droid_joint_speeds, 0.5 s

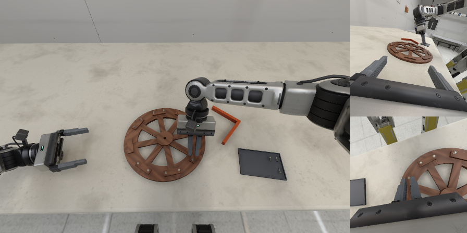R joints 67 21 -95 83 98 -87 -115, 336 -60 59, -50 3 -86, 6 100 0, 11. L joints 14 63 -55 66 -8 76 -134, 355 309 65, 27 -96 -11, -96 -27 0, 109. Torso joints 441. Base. Head 0 53. Camera 114 0 546, 60 0 -80, 0 -100 0

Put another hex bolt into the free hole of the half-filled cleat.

[0.05, 0.26, -0.04, 0.42, -0.22, 0.12, 0.17, 0.90, 0.00, 0.00, 0.00, 0.00, 0.00, 0.00, 0.00, 0.01, 0.000, 0.000, 0.000, 0.000, 0.00, 0.00]
